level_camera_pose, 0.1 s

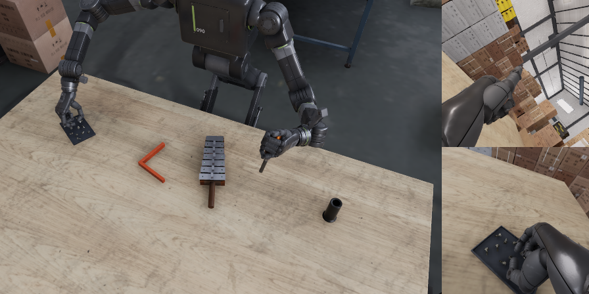R -585 1058 991, 28 94 -19, -58 0 -82, 4, tips 17 33 106, 18 61 108, 7 44 74, -10 40 66, -21 39 59. L 115 773 699, -94 -24 22, 20 13 97, 0, tips 65 -95 79, 22 -39 73, 5 -35 68, -11 -35 68, -30 -50 76. Base. Camera 1083, 1 77 64, 100 -1 0
R354764498528594481442500418004t500500500i500500500m500500500r500500500l500500500 L529693425406476522520513597000t500500500i500500500m500500500r500500500l500500500 B500500500

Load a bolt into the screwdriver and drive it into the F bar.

R354768497528594481442500418004 L529693425405476522520513597000t499499500i500500496m500498496r500498498l500500499
